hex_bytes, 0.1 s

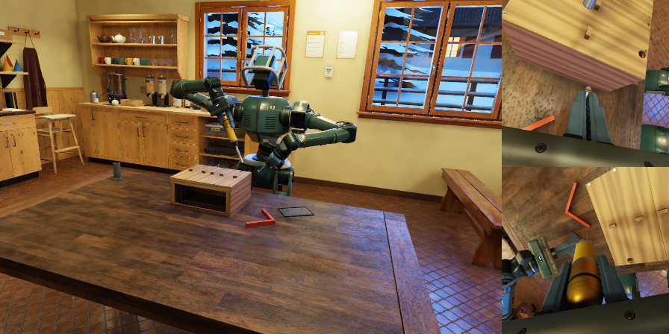R -89 220 1450, 40 89 -22, -77 45 46, 31. L 68 416 1417, -57 76 30, 26 -18 95, 2. Base. Camera 1369, 1 27 96, 100 -5 0

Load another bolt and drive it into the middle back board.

78C7AE80A800800800FF584D7DA80D7F18288FDFEF800800800
